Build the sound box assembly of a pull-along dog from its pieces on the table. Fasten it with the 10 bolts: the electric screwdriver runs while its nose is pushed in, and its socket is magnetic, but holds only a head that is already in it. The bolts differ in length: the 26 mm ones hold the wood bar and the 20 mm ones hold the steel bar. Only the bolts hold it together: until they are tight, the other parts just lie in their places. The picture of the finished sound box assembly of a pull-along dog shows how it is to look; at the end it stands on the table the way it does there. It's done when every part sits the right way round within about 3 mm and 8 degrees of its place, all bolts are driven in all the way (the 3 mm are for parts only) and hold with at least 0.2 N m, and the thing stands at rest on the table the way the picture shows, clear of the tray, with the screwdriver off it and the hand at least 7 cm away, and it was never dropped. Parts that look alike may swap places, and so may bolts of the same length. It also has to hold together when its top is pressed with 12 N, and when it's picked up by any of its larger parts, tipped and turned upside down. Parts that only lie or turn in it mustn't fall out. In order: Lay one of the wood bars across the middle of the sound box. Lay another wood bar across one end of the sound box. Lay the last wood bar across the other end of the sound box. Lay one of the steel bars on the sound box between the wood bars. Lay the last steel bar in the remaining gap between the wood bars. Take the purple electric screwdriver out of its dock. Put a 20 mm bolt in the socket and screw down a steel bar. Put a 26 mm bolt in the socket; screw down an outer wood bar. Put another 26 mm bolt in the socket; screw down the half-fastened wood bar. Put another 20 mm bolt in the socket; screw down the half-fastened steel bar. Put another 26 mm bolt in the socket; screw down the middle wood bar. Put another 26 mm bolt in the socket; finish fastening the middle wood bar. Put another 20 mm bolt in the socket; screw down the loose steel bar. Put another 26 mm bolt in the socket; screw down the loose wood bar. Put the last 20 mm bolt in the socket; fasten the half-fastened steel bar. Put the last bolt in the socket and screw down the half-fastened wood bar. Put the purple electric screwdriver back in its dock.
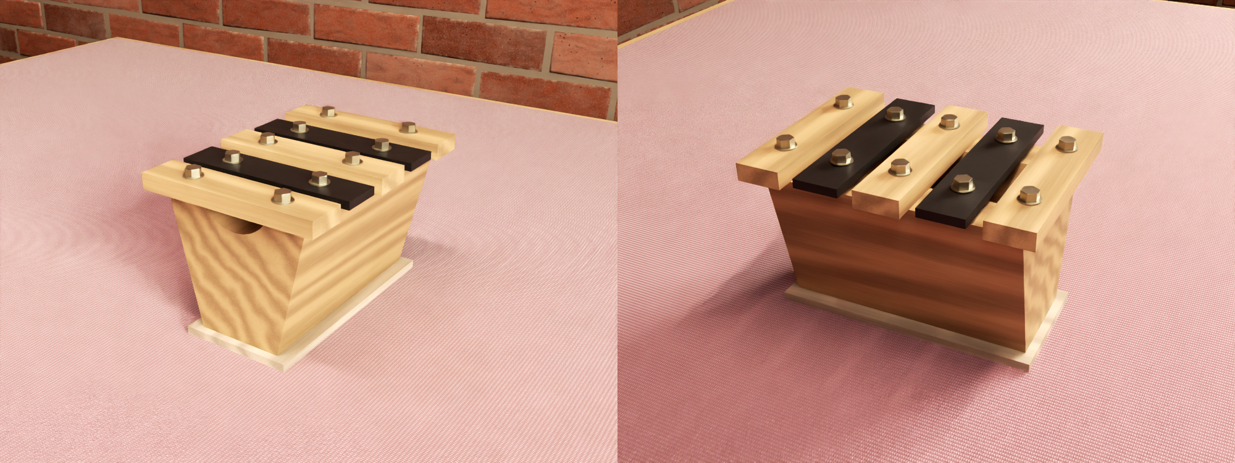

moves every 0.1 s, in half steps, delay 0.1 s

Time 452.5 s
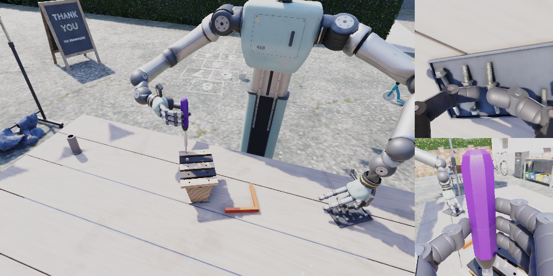C538 R481626445578501437437500422021t500479645i523518646m500518646r477518646e454612562 L642696395486599500599514499005t500512629i523398629m500490631r477397629e691586445

R504512498
R504514498
R502512500
R502512502
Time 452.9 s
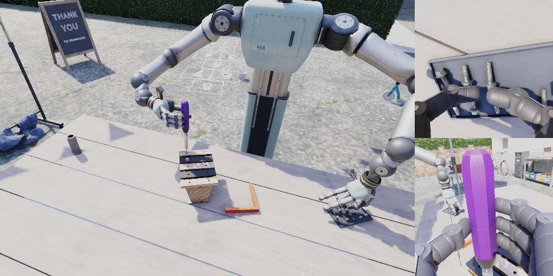C538 R481629445578501437437500422021t500479645i523518646m500518646r477518646e454613562 L642696395486599500599514499005t500512629i523398629m500490631r477397629e691586445

R502512502
R500514502
R500516502
R502516502
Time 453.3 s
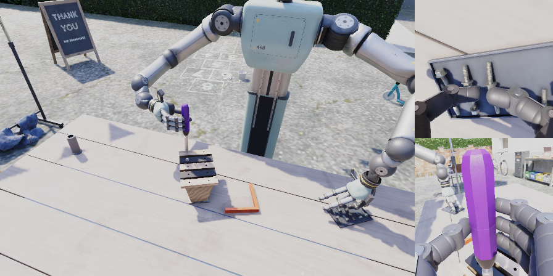C538 R481632445578501437437500422021t500479645i523518646m500518646r477518646e454613561 L642696395486599500599514499005t500512629i523398629m500490631r477397629e691586445

R502514502
R502516504
R502514504
hold
